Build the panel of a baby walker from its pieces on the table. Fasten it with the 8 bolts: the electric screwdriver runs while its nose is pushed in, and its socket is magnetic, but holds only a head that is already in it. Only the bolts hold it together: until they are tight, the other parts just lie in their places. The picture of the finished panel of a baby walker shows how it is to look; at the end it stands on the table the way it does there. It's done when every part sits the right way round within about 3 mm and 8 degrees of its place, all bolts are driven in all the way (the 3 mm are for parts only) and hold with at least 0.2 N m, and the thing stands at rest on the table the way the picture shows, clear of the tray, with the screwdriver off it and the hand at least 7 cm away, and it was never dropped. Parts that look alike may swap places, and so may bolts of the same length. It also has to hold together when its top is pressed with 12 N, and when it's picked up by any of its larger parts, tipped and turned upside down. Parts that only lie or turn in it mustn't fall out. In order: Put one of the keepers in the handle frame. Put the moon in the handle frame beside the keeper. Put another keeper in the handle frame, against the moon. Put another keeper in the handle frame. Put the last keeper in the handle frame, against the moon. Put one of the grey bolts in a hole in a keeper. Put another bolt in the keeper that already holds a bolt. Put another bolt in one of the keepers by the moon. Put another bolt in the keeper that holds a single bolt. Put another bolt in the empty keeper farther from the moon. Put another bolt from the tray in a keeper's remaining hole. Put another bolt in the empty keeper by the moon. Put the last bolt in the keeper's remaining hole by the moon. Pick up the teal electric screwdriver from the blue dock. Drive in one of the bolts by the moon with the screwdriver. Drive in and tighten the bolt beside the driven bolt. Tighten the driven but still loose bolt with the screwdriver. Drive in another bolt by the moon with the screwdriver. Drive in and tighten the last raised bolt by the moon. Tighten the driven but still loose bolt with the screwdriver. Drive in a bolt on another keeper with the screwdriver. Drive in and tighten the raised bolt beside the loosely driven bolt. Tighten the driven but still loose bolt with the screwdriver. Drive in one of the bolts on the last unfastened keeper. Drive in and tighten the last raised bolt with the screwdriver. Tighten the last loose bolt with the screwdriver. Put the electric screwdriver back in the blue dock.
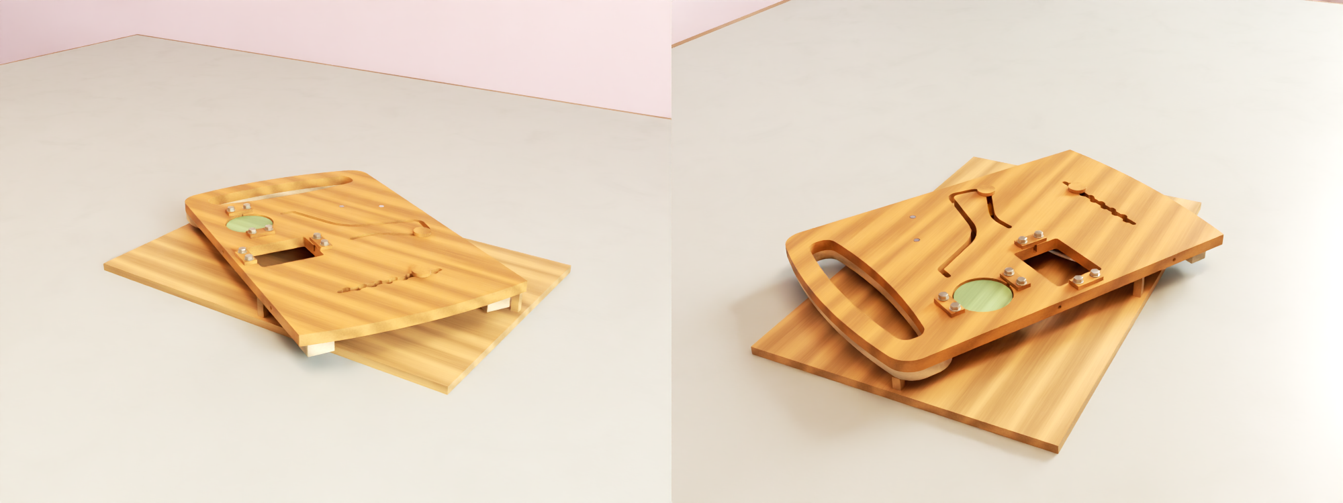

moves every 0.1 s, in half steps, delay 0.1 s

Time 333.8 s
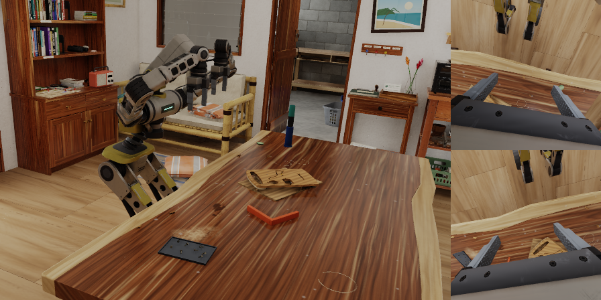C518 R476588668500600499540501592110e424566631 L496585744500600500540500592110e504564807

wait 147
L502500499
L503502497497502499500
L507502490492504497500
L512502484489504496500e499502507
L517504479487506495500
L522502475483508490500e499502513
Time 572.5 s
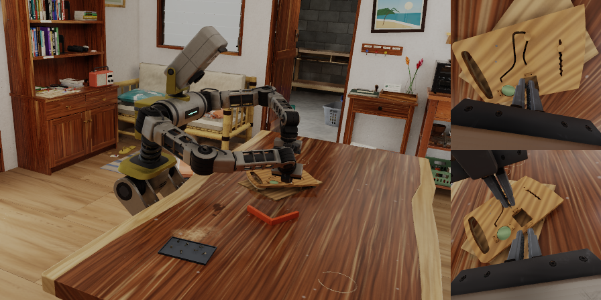C518 R570646627520569570596500472009e490611573 L571645651499600495597500478006e553581723

R432502419468508512500
R432504421470508511500
R432502421470508511500
R432500421471506513500
R435498422473508512500
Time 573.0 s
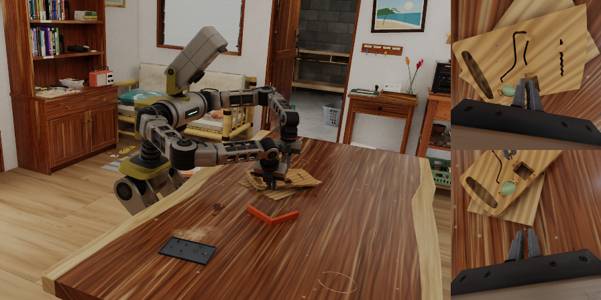C518 R552646604518587545593499464009e475602557 L571645651499600495597500478006e553582723

R437500421473508512500
R436498419473508514500e452470475
R433496418475508513500 Le499498498
R433498416475508513500
R432500414477508512500
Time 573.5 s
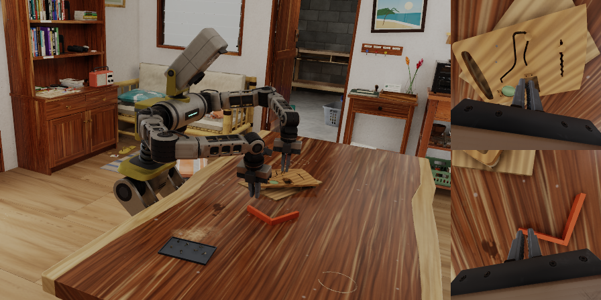C518 R534646582511597521590500457009e461594550 L571645651499600495597500478006e552582723

R429504413477508512500
R429500413477508512500
R430498419479508511500
R433498422481508513500
R432500421481508513500
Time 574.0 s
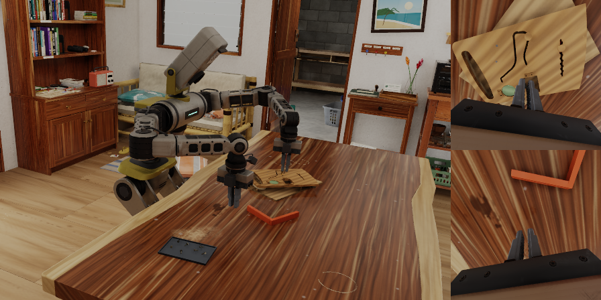C518 R517646561502600502587499451009e445592546 L571645651499600495597500478006e552581723

R430500419483508512500
R427498418485508511500
R429496418485508511500
R432496419486510508500
R434498420488510507500
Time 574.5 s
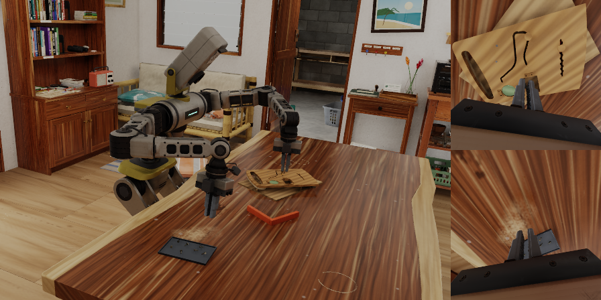C518 R498645539491599488583500444009e431592545 L571645651499600495597500478006e552581723

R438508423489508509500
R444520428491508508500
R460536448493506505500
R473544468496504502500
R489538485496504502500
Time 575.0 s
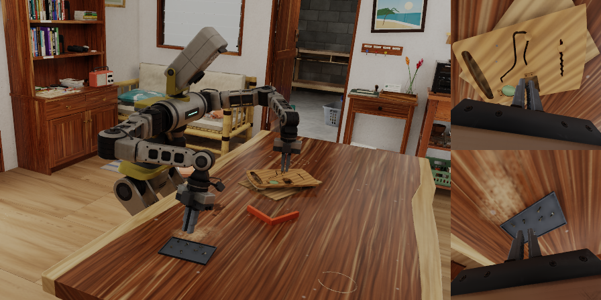C518 R482650520483597480578500437009e421594547 L571645651499600495597500478006e552581723

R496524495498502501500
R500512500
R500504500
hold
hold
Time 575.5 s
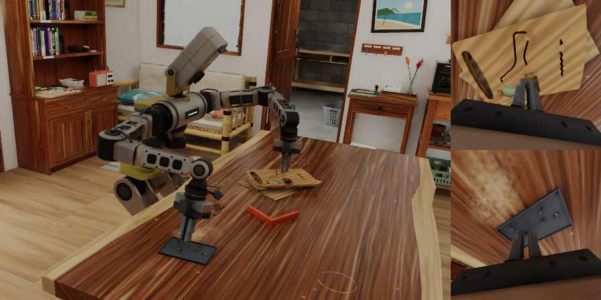C518 R481655518483596479577500437009e421594547 L571645651499600495597500478006e552581723

hold
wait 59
R502494499500502500500 L502506505
R503482497500506500500 L506514513
R520474485500524500500e533488494 L506520513
R543474468500550500500 L502518505
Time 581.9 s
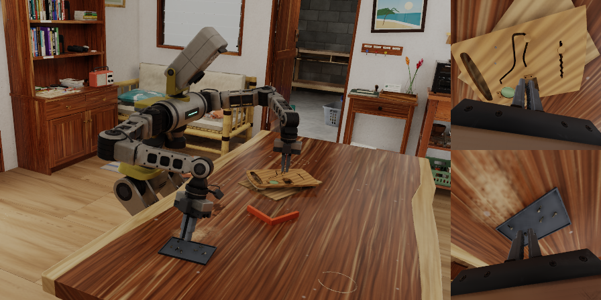C518 R481654518482596479577500436009e421594546 L571646651499600495597500478006e553582724

R556492462500564500500 L499516498
R553518466500566500500 L499514498
R537530475500550500500 L499508498
R517528488498526501500 L500506500
R503520497 L500504500
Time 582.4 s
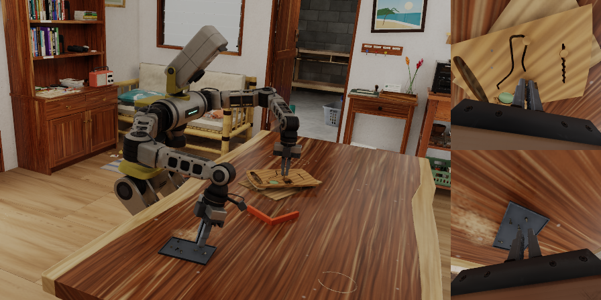C518 R493653510475596491535500406009e442594546 L572650652499600495597500478006e553583724

hold
hold
L501502502
hold
L499502503
hold
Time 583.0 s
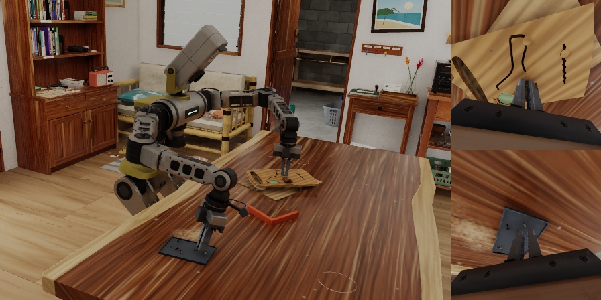C518 R493656510474596491532500405009e443595546 L571651652499600495597500477006e553583724

L497502499
L499502498
L501502497
L502502499
L503504501
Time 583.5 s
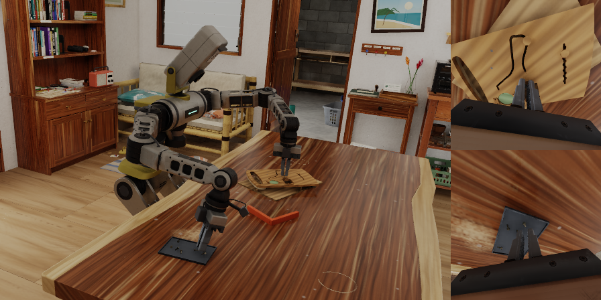C518 R493656510474596491532500405009e443595546 L571651652499600495597500478006e553583724

hold
L501504502
L500506500
hold
L502506499
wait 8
L500504500
hold
hold
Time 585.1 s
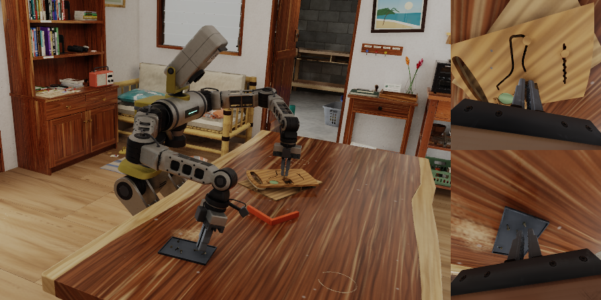C518 R493656510474596491532500405009e443595546 L571651652499600495597500478006e553583724

hold
L500502500
hold
L501504502
hold
L502504499
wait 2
L501504497
hold
L499502498
L497502499
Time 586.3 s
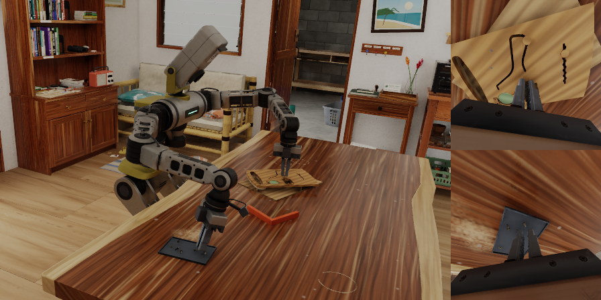C518 R493656510474596491532500405009e443595546 L571651652499600495597500478006e553583723

L496504502
L500502500
L502500499
L501502497
L502504499
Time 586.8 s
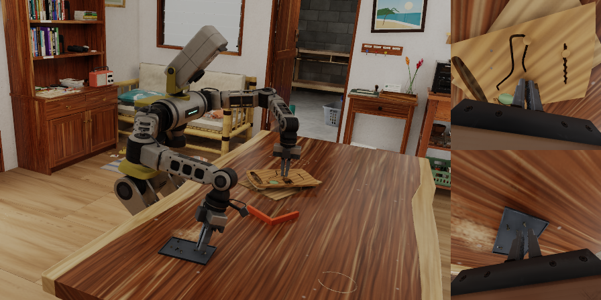C518 R493656510474596491532500405009e443595546 L571651652499600495597500478006e553584724

L502504499
L500504500
L500504500
L500504500501500497500
L500504500
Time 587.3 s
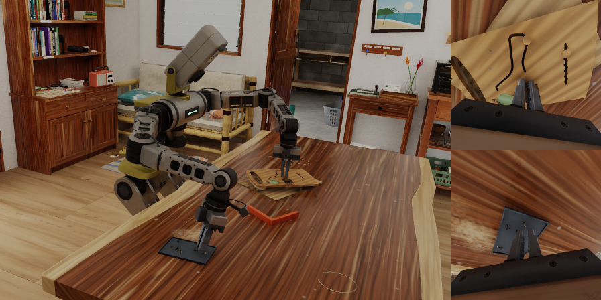C518 R493656510474596491532500405009e443595546 L571652652499600495597500478006e553584723

L500506500
hold
hold
hold
hold
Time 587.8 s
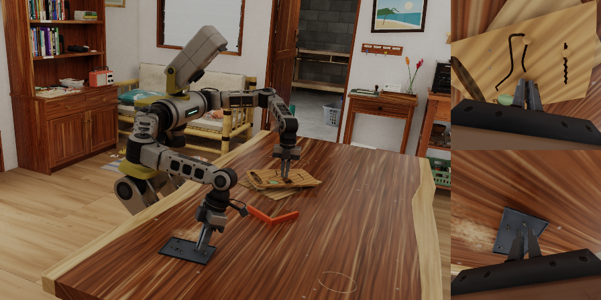C518 R493656510474596491532500405009e443595546 L571652652500600495597499477006e553584723

L501504502
L500500500
hold
hold
hold
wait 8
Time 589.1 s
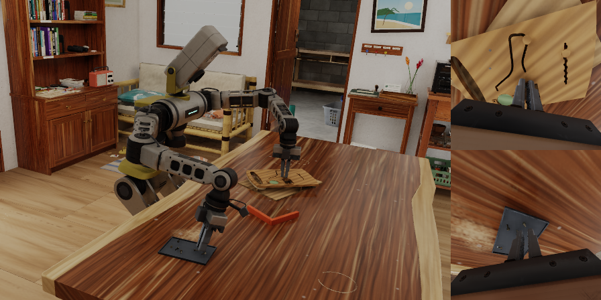C518 R493656510474596491532500405009e443595546 L571652652500600496597499478006e553584723

hold
hold
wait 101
L500500500500500500507
R500506500
R500512500
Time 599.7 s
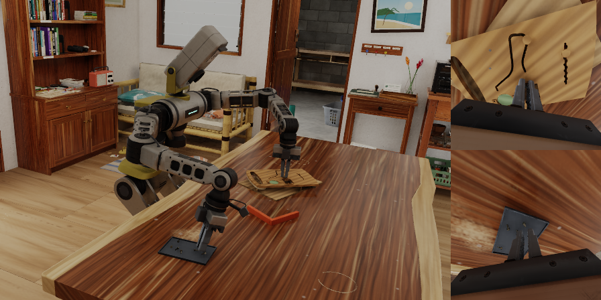C518 R493656510474596491532500405009e443595546 L571652652500600496597499478006e553584723

R500514500 L500502500
R500512500
R501510502
R503508501 L499504503
R502506499
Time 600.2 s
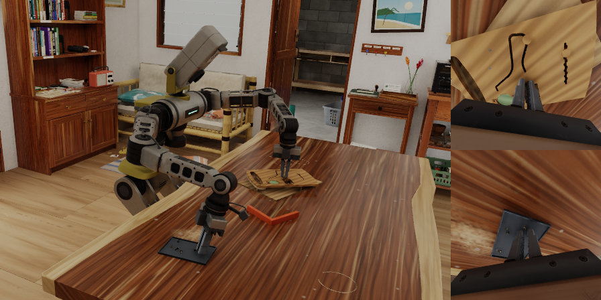C518 R493659510474596491532500405009e443596546 L571652652500600496597499477007e553584723

R499504498 L499504503
hold
L501504502500500500515
L501504502500500500507
R500500500 L500500500
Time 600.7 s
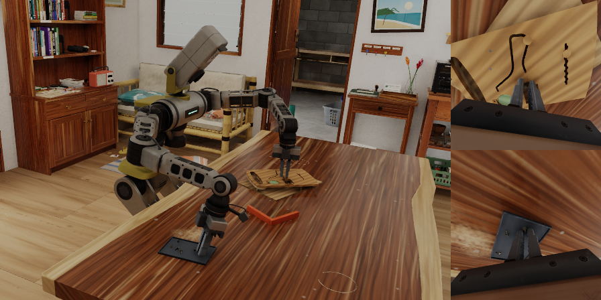C518 R494660510474596491532500405009e444597546 L571653652500600495597499477022e553584724

L498490501
L501476502
L515458500
L530446498498500501500
L546454500497500503500
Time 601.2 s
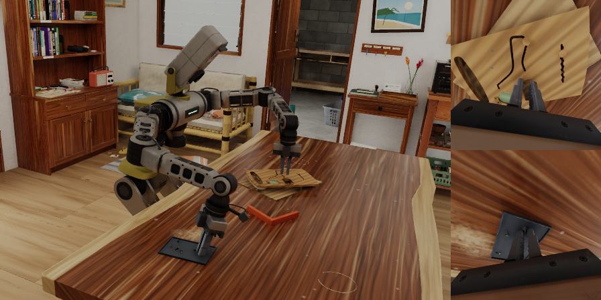C518 R494660510474596491532500405009e444597546 L572648653500600495597499478014e553582724

L555472502497500503500
L544490500
L525498498
L512500497
hold
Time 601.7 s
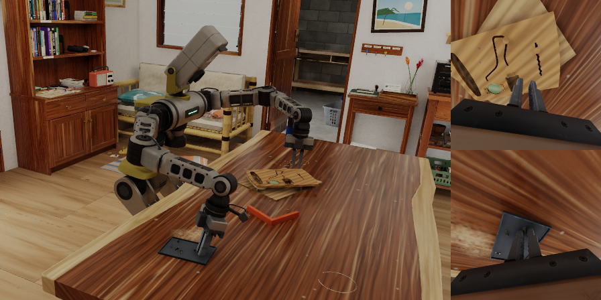C518 R494660510474596491532500405009e444597546 L583641652498600494597500477014e553581721

hold
hold
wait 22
R500500500500500500490
hold
hold
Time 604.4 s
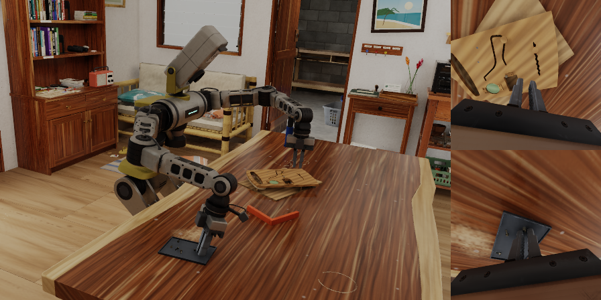C518 R494660510474596491532500405002e444596546 L584641652499600494597500478014e553581721

hold
R500494500
R501480502
R504462509500498500500
R513444525500494500500
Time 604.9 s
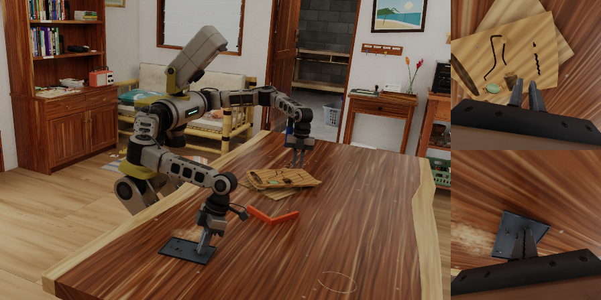C518 R494659510474596491532500405001e443596546 L584641652499600494597500478014e553581721

R525444546500490500500
R543460568501486497500
R554480583503482497500
R559492590505480496500
R559498590504482494500
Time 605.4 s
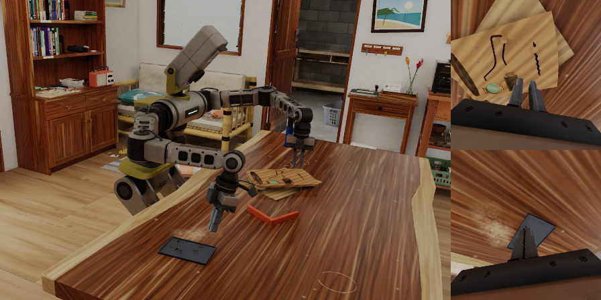C518 R502647524477597488542499409001e444593546 L584641652499600494597500478014e553581721

R561500589505482491500
R561502589507482490500
R562504591509482490500e539498509
R562504591510482487500
R557504591511480486500
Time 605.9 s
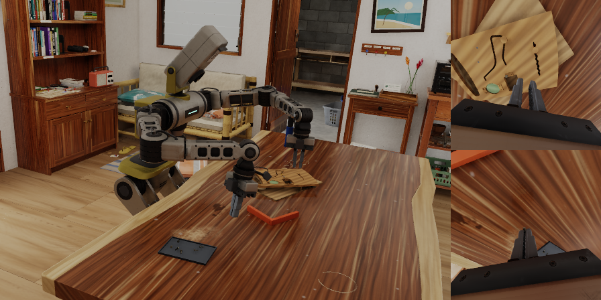C518 R519647548487599490557499418001e454593548 L584641652499600494597500478014e553581721

R555504591513480485500 L500502500498500501500
R559502594512482484500
R559500594514482483500
R556500589517482484500
R555498585521482482500
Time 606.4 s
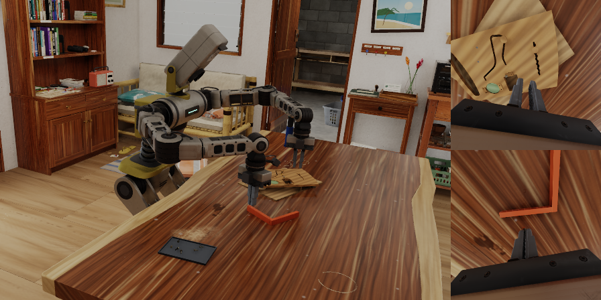C518 R533648571500600499570499428001e465596551 L584641652498600493597500478014e553581721

R556498589522482481500
R557500591524480481500e537512519
R560500592524480481500 Le500502500
R562498591526482480500e538522527
R560496592531482480500
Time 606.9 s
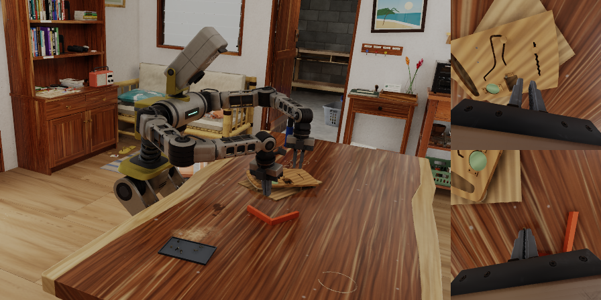C518 R548648595514597520581500442001e475599557 L584642652498600493597500478014e553582721

R555506591531482482500
R557502591533482481500
R558504592536482482500
R560504592539482480500
R560504592540482482500
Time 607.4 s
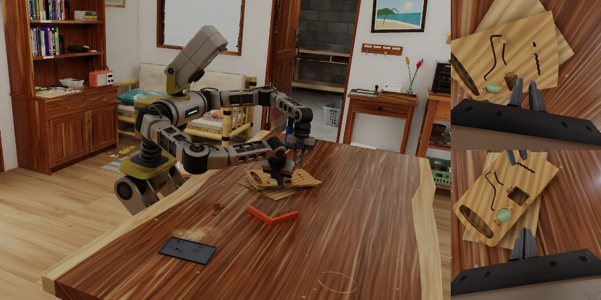C518 R565648623524581553591500459001e485609567 L584641652498600493597500478014e553581721

R558502588543482483500
R555500581541482484500
R548500570538486488500
R536498556531490491500
R522498534519494494500
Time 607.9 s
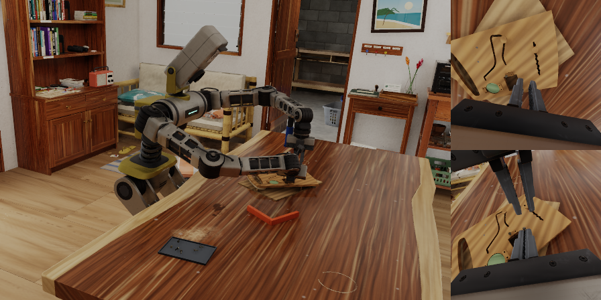C518 R580648646521552583597500475001e497619588 L584641652498600493597500478014e553581721

R510500518509496496500
hold
hold
hold
hold
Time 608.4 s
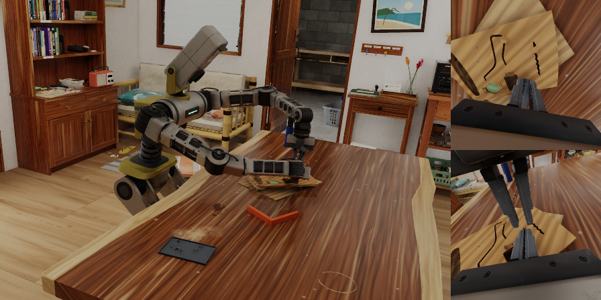C518 R583648651520543588598500478001e501619596 L584641652498600493597500478014e553581721

hold
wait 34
L501504502
L501510502
L501514502
L499514503
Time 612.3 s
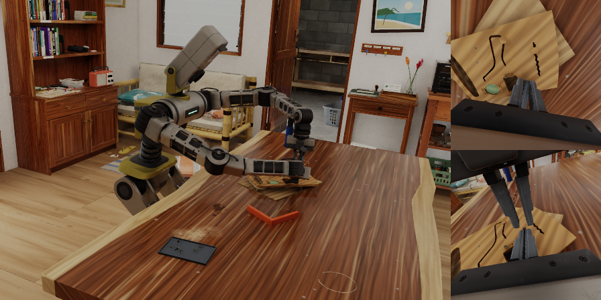C518 R583648651520543588598500478001e501619596 L584642652498600493597500478014e553582721

L499512503
L498508501
L500506500
L500506500
hold
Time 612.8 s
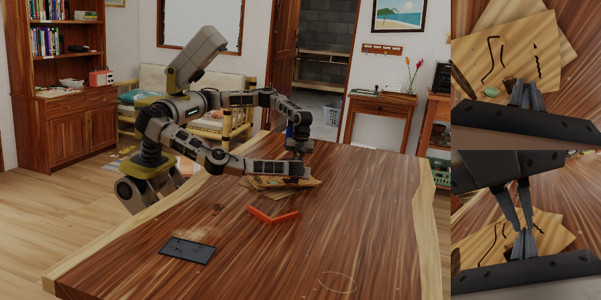C518 R583648651520543588598500478001e501619596 L584645653498600493597500478014e553583722

hold
L500500500500500500486
hold
R500498500
hold
hold
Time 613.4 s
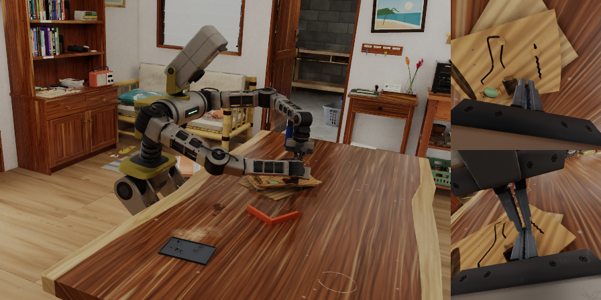C518 R583648651520543588598500478001e500619596 L584645653498600493597500478006e553583722

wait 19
R500500500500500500515
R500500500500500500508
hold
hold
R498498496 L497498499500504500500
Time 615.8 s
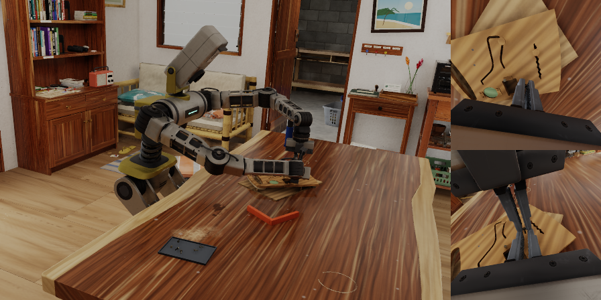C518 R583648651520543588598500478009e501619596 L584645653498600493597500478006e553583722

R495496485 L491494500500516500500
R488494464496500502500 L478492499500534500500
R477492438486498504500 L461494495500560500500
R467488420476496506500 L455500491500572500500
R456490415470494507500 L464506494500558500500
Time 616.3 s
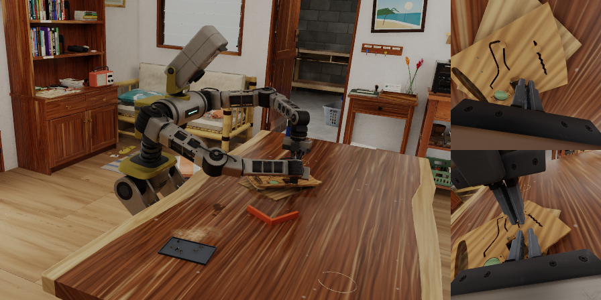C518 R580647644519547586598500479009e498618590 L579644652497600493588500453006e553583723

R447496414466494506500 L479508498500534500500
R439500415464494507500 L493504499500514500500
R434500415464492507500
R434502415466492506500 L500500500
R434502415466492506500
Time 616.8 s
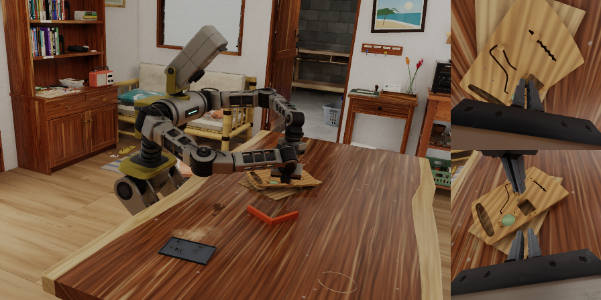C518 R566645620512573568599499484009e489611571 L574645651495600495571500429006e553584722

R434500415467492506500
R434500415467494506500
R433502416467494506500
R433504416469492505500
R435504417469492505500
